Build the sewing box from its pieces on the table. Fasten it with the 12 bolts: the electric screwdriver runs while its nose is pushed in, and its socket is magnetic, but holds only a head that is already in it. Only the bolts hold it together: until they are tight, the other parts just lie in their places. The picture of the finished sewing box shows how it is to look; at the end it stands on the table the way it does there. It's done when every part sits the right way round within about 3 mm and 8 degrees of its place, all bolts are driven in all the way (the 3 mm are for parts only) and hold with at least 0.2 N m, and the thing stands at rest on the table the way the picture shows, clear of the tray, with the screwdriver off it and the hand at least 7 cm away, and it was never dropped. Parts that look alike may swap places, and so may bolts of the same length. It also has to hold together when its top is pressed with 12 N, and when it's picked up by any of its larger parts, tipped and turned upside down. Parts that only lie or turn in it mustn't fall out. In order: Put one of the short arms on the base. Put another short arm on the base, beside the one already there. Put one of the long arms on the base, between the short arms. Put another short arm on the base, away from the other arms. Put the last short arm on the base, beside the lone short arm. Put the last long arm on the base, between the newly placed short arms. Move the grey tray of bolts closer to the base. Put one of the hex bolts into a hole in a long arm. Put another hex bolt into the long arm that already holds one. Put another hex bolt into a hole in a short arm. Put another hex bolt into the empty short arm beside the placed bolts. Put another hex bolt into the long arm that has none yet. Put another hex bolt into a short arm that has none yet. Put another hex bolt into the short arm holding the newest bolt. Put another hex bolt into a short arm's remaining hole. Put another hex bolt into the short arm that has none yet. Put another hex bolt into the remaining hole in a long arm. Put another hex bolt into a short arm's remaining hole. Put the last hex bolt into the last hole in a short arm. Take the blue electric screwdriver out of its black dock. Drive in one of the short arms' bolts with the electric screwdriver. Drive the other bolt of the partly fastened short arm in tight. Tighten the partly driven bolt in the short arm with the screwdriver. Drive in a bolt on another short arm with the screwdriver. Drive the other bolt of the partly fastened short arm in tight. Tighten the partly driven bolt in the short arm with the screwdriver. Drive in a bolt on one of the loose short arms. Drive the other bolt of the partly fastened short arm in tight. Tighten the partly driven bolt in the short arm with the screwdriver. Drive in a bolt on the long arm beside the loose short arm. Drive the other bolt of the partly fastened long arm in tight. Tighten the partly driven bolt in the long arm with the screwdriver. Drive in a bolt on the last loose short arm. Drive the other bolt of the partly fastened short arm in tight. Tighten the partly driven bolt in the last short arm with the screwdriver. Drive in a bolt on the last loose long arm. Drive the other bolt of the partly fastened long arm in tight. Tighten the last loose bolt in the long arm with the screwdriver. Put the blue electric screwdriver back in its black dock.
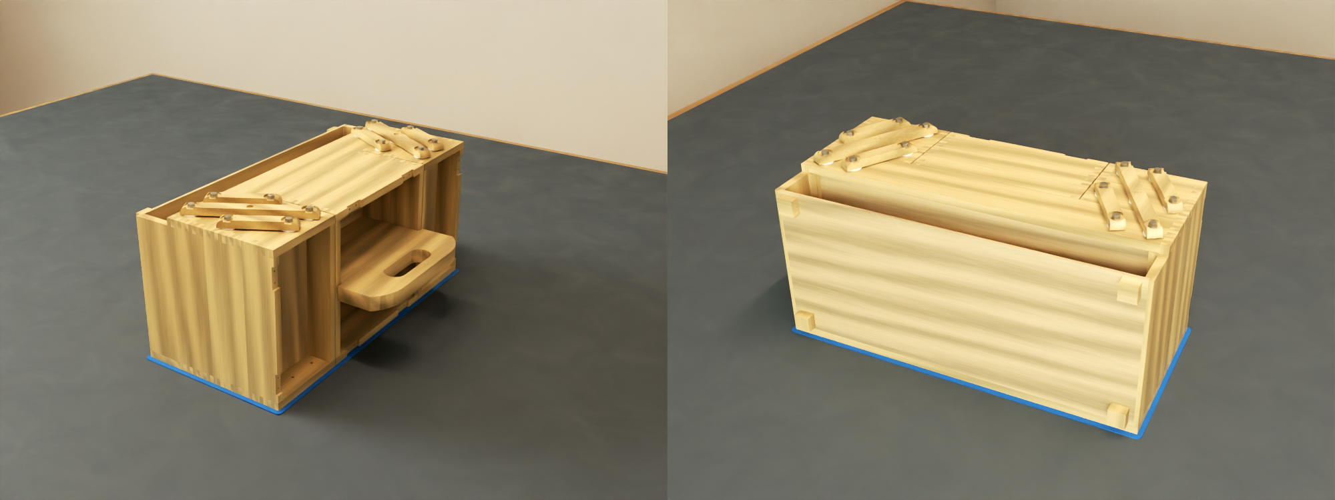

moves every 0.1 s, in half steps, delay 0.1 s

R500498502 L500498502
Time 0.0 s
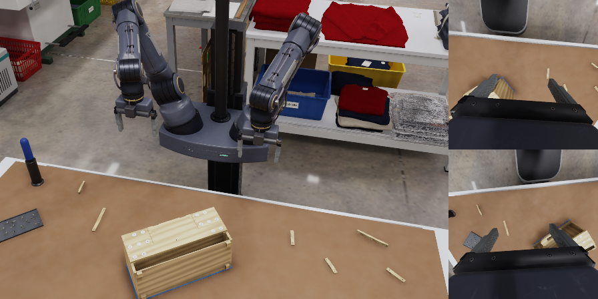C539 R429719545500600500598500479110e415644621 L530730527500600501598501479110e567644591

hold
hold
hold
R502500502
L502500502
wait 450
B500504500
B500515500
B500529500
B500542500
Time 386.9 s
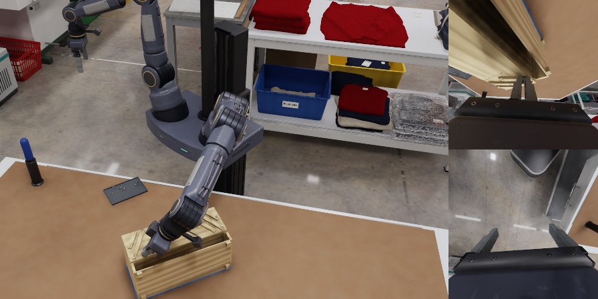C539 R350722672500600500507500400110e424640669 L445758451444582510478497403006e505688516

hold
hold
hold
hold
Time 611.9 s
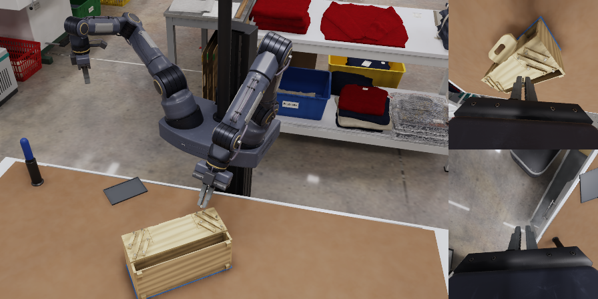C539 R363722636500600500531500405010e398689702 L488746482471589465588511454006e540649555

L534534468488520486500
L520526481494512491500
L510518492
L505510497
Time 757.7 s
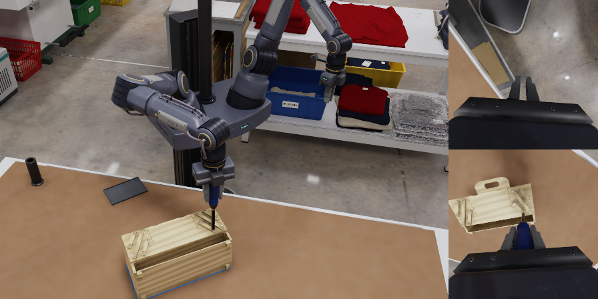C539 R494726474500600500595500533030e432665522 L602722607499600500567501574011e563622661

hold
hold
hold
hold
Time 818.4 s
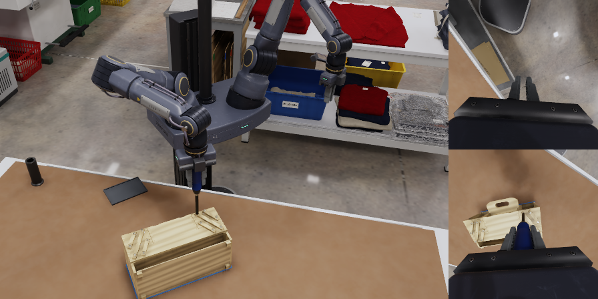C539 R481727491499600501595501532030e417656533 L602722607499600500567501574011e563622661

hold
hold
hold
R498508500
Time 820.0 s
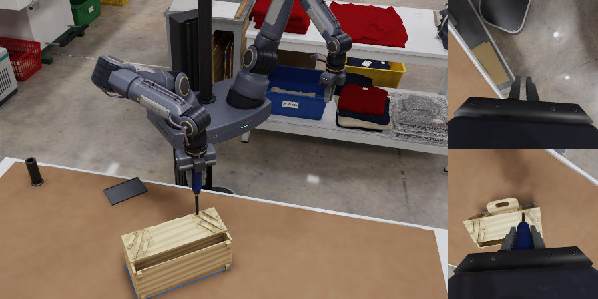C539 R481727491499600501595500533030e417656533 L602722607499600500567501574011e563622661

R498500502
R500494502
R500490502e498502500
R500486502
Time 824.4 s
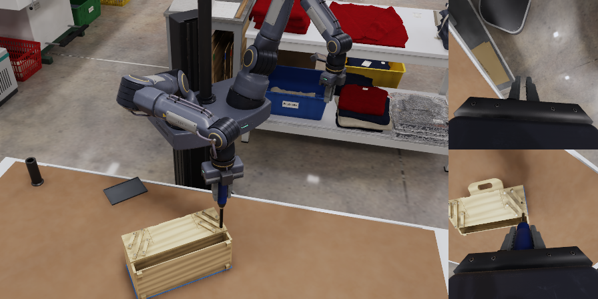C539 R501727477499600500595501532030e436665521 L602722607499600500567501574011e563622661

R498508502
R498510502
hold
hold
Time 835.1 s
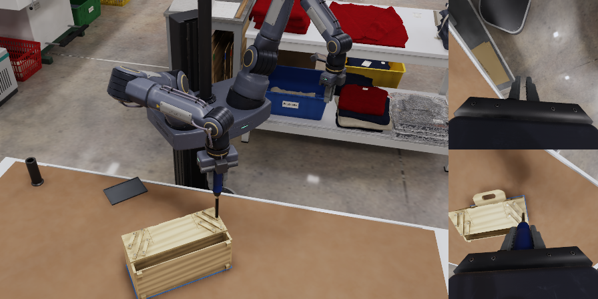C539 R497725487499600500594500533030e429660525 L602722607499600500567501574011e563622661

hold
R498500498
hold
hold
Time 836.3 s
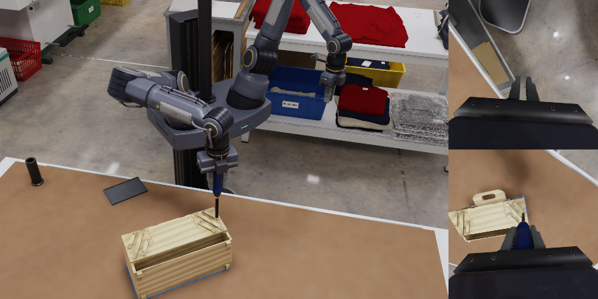C539 R497726487500600500594500533030e429660525 L602722607499600500567501574011e563622661

hold
hold
R498506502
hold
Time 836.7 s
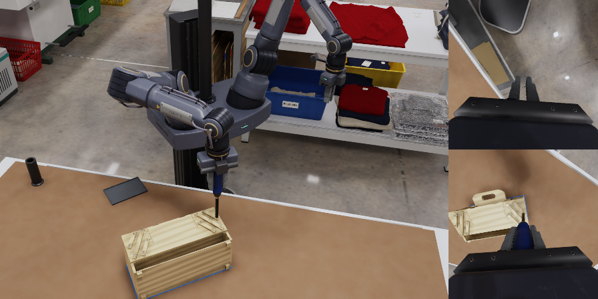C539 R497726487499600500594500533030e429660525 L602722607499600500567501574011e563622661

hold
hold
hold
hold
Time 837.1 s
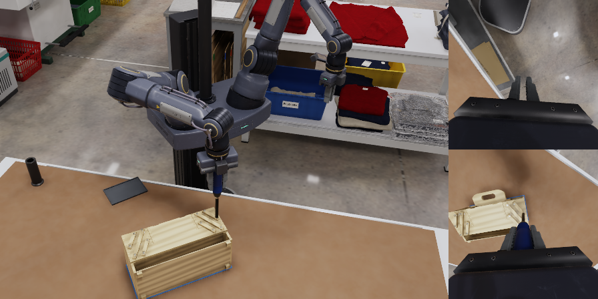C539 R497726487500600500594500533030e429660525 L602722607499600500567501574011e563622661

hold
R500506502
hold
hold
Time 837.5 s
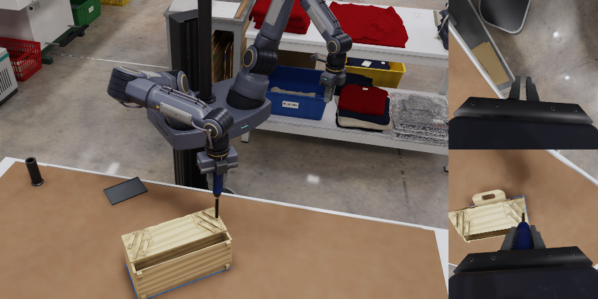C539 R497726487500600500594500533030e429660525 L602722607499600500567501574011e563622661

hold
hold
R500506502
hold
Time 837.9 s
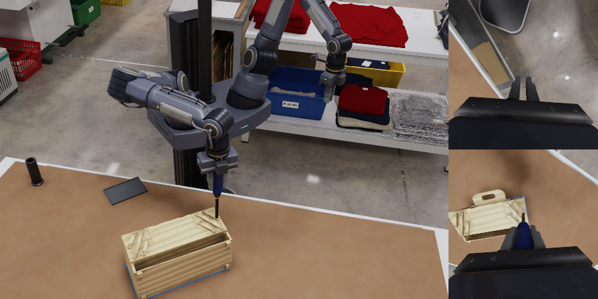C539 R497726487499600500594500533030e429660525 L602722607499600500567501574011e563622661

R498506502
hold
hold
R500506502
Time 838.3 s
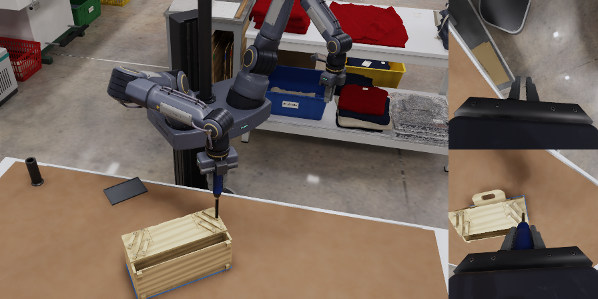C539 R497726487500600500594500533030e429660525 L602722607499600500567501574011e563622661

hold
hold
hold
R498502502
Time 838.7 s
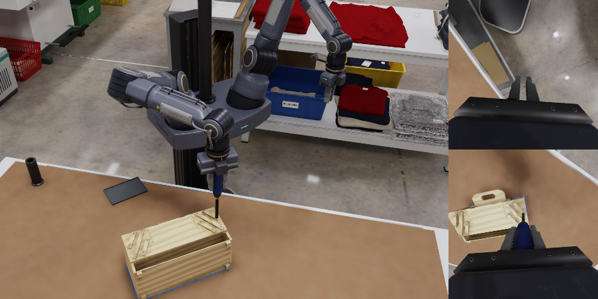C539 R497726487499600500594500533030e429660525 L602722607499600500567501574011e563622661

R498496502
R498494502
hold
R500496502
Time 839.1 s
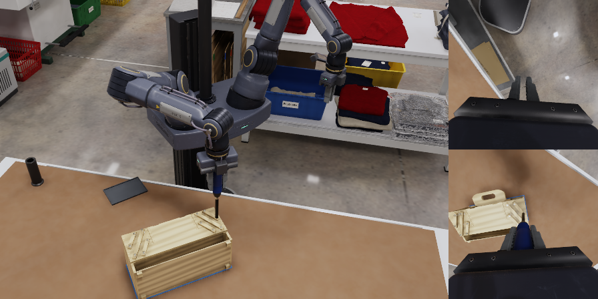C539 R497726487500600501594500533030e429660525 L602722607499600500567501574011e563622661

hold
hold
hold
hold
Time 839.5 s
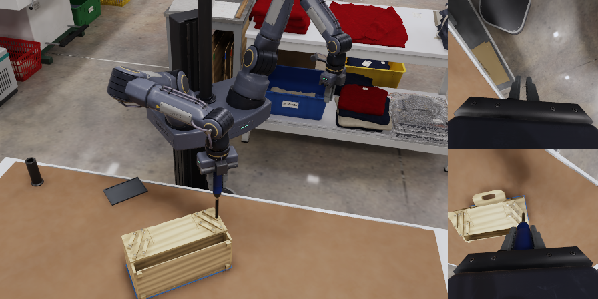C539 R497726487500600500594500533030e429660525 L602722607499600500567501574011e563622661

hold
hold
hold
hold
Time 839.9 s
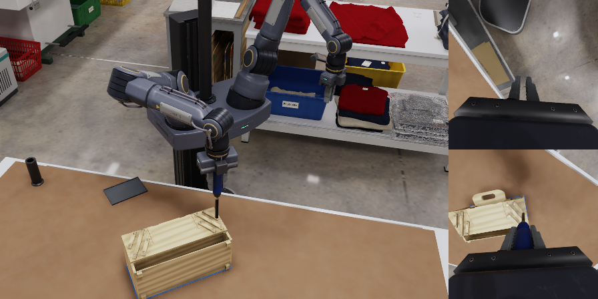C539 R497726487500600500594500533030e429660525 L602722607499600500567501574011e563622661

hold
R498494502
R498488502e498504498
R495478503
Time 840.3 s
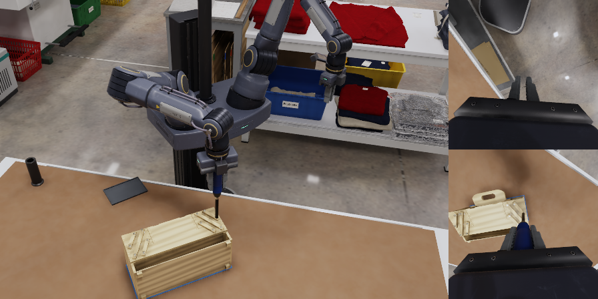C539 R497726487500600501594500533030e429660525 L602722607499600500567501574011e563622661

R491472506
R475476512
R460486517
R452494520
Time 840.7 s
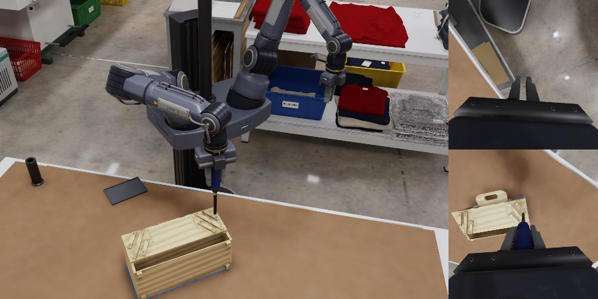C539 R493721488500600500594500533030e425657529 L602722607499600500567501574011e563622661

R454502518
R471508513
R489512506
R497514504e497512493
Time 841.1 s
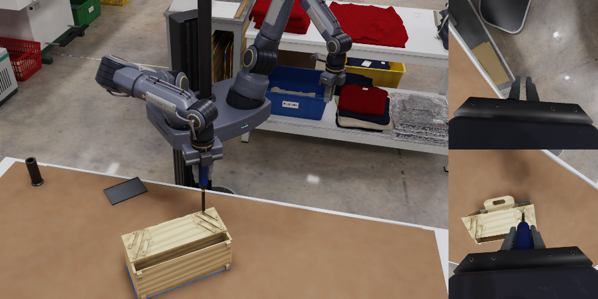C539 R486722491500600500594500533030e420655532 L602722607499600500567501574011e563622661

R500514502
R500508502
R499504504
hold
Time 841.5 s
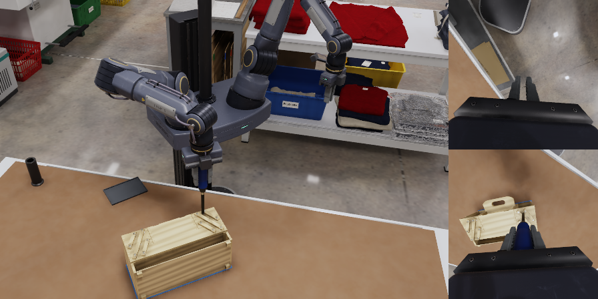C539 R486725491500600500594500533030e419657531 L602722607499600500567501574011e563622661

hold
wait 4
R501496504
R501496506
R501496504
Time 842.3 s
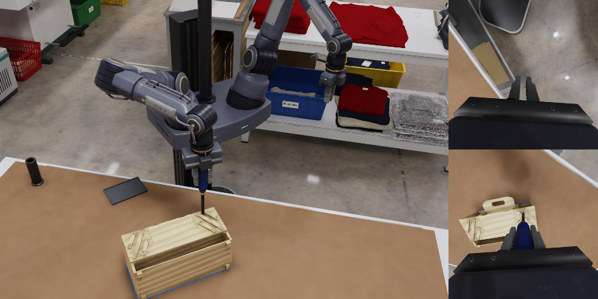C539 R486726491500600500594500533030e419657531 L602722607499600500567501574011e563622661

R501496504
hold
hold
hold
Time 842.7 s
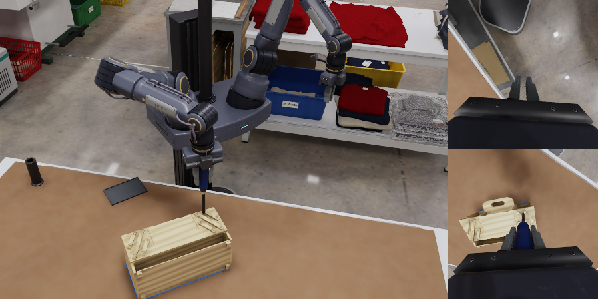C539 R486725492500600500594500533030e419657531 L602722607499600500567501574011e563622661

R500496502
R498492500
R498488500
R500482502
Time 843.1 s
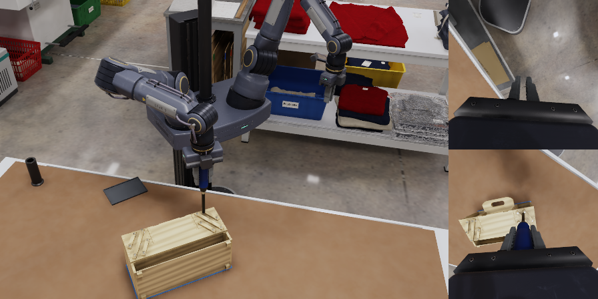C539 R486725492500600500594500533030e420656531 L602722607499600500567501574011e563622661

R501480504
R503480505
R506486503
R508490501
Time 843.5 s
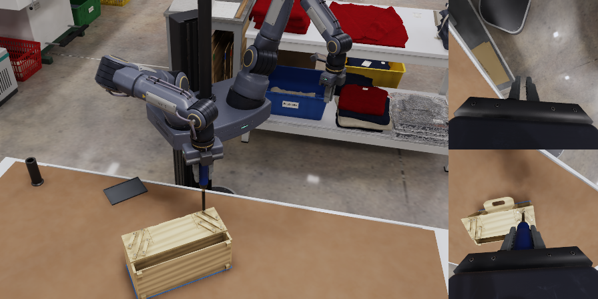C539 R487721492500600500594500533030e420655532 L602722607499600500567501574011e563622661

R506494501
R504496503
hold
hold
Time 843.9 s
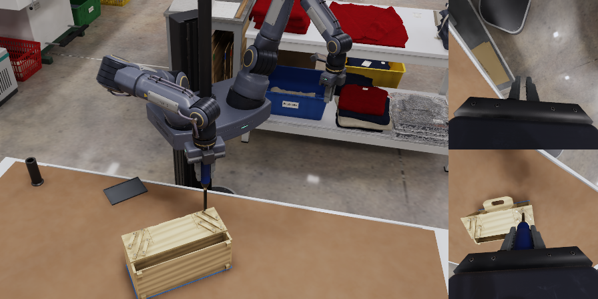C539 R488721492500600500594500533030e421655532 L602722607499600500567501574011e563622661

hold
hold
hold
hold
hold
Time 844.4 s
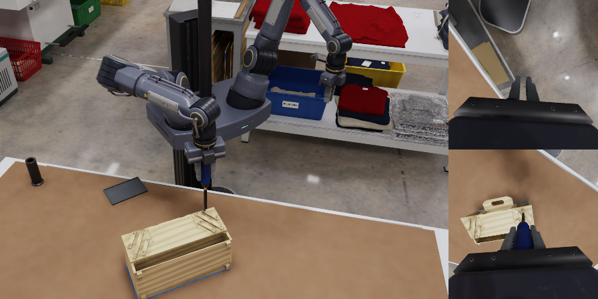C539 R488721492500600500594500533030e421655532 L602722607499600500567501574011e563622661

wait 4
R496498499
R492500497
R491506496
R492510499
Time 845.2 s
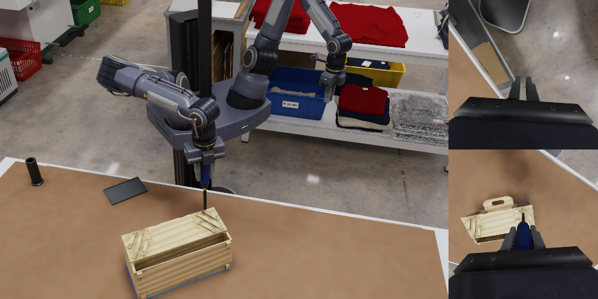C539 R487721491500600500594500533030e421655532 L602722607499600500567501574011e563622661

R494514501
R498514502
R500510502
R500504502e499510494
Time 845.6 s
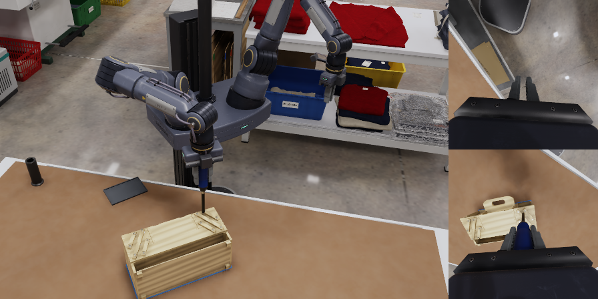C539 R486725491500600500594500533030e420656531 L602722607499600500567501574011e563622661

hold
hold
R500498502
hold
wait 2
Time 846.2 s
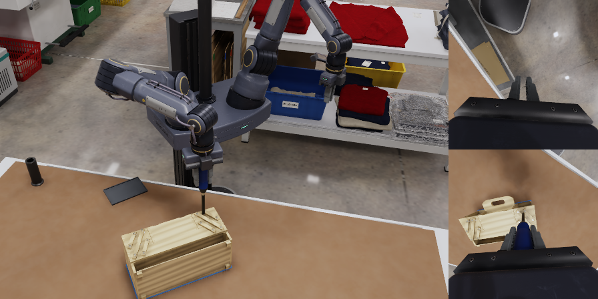C539 R486725491500600500594500533030e420657531 L602722607499600500567501574011e563622661

R499496506
R501496508
R501498506
R501498504
hold
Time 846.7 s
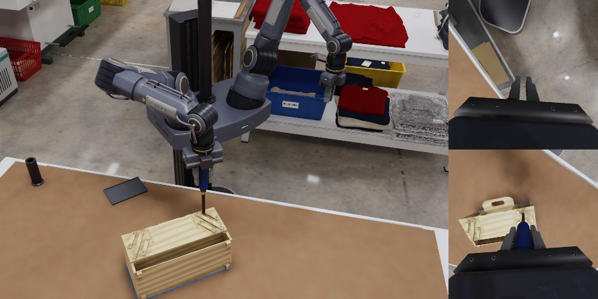C539 R486725491500600500594500533030e420657531 L602722607499600500567501574011e563622661

R501498504
R499496504
R499496504
hold
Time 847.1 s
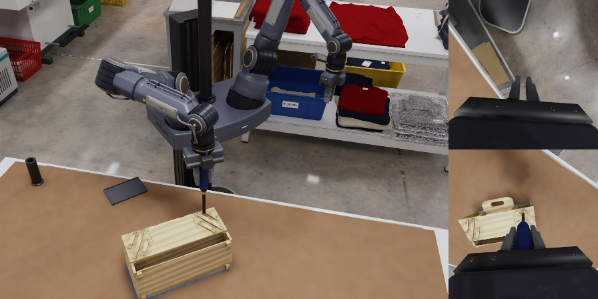C539 R486725492500600500594500533030e420657531 L602722607499600500567501574011e563622661

R500496502
R498492500
R498488500
R500484502
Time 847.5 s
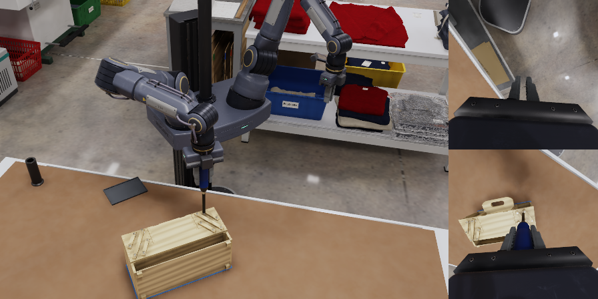C539 R486725492500600500594500533030e420656531 L602722607499600500567501574011e563622661

R502482502
R504480503
R504484503
R506488503
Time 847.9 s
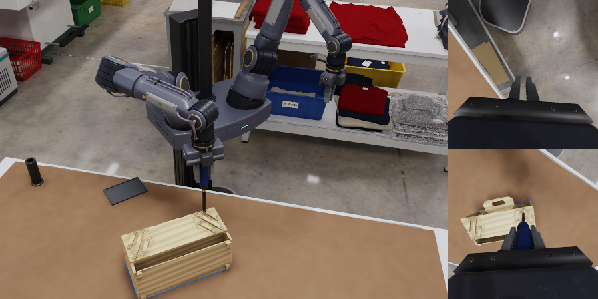C539 R487722492500600500594500533030e420655532 L602722607499600500567501574011e563622661

R506492503
hold
hold
hold
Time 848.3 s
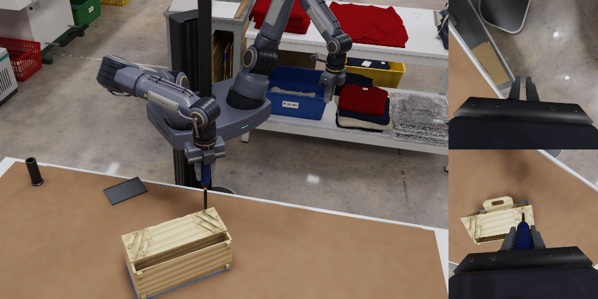C539 R488721492500600500594500533030e421655532 L602722607499600500567501574011e563622661

hold
hold
hold
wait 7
R501498508
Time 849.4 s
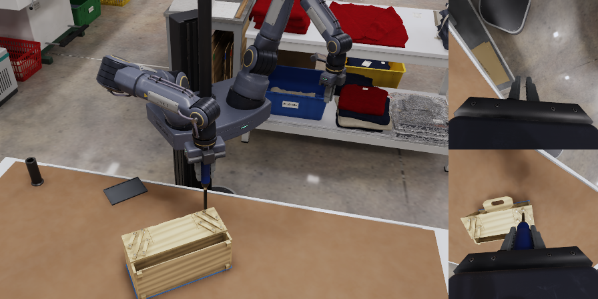C539 R488721492500600500594500533030e421655532 L602722607499600500567501574011e563622661

R501498516
R504500523
R504504523
R503508517
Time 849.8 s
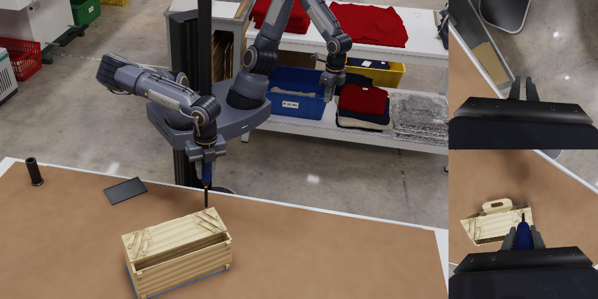C539 R489722495500600500594500533030e421654533 L602722607499600500567501574011e563622661

R501512508
R501512504
R502512502e499512492
R500508502
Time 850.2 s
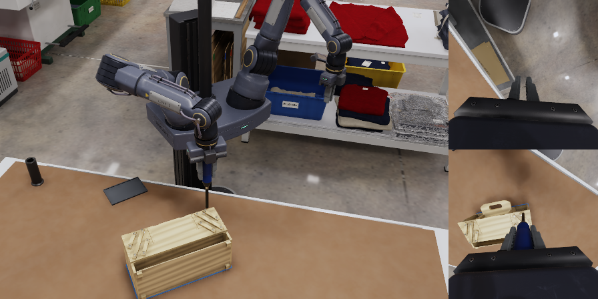C539 R489725496500600500595500533030e420655532 L602722607499600500567501574011e563622661

hold
R499498504
hold
hold
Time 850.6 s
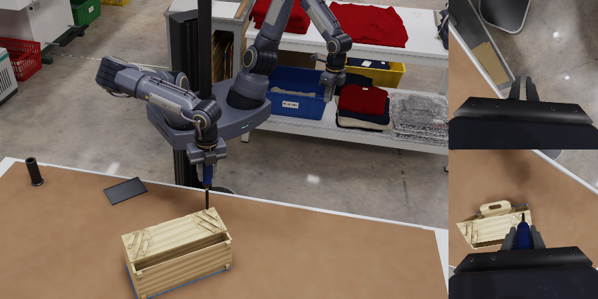C539 R489725496500600500594500533030e420655532 L602722607499600500567501574011e563622661

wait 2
R498498500
R496496499
R496496499
R498496500
R498498500
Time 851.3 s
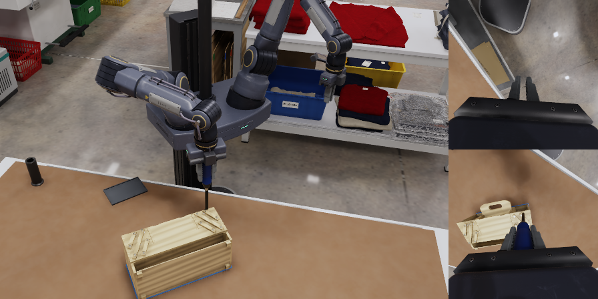C539 R488725496500600500594500533030e420656532 L602722607499600500567501574011e563622661

R498498500
R498498500
hold
hold
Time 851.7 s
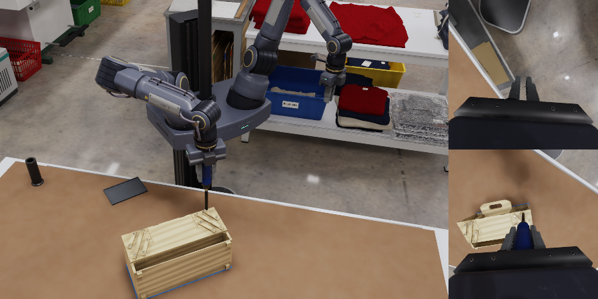C539 R488725495500600500594500533030e420656532 L602722607499600500567501574011e563622661

R498496500
hold
hold
R499494504
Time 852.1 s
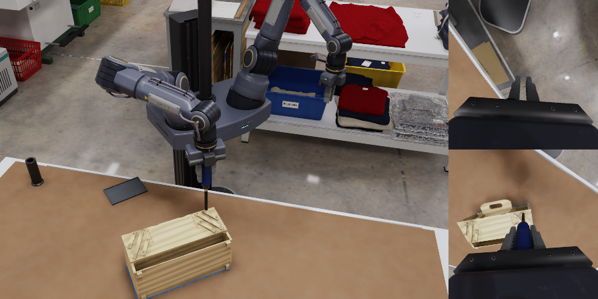C539 R488725495500600500594500533030e420656532 L602722607499600500567501574011e563622661

R501492506
R499486506
R499482504
R498482498
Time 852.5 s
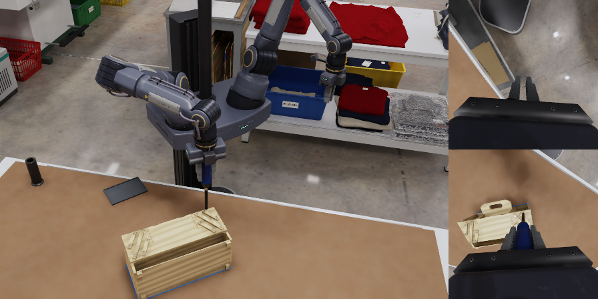C539 R488724496500600500594500533030e420655533 L602722607499600500567501574011e563622661

R499484492
R500486488
R498490487
R498494491
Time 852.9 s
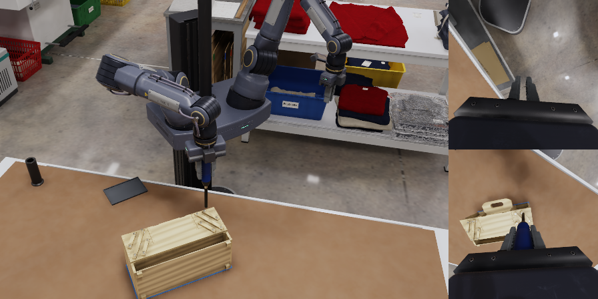C539 R488721493500600500594500533030e421654532 L602722607499600500567501574011e563622661

R498496498
hold
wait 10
R500496502500500502500
R503498505497500504500
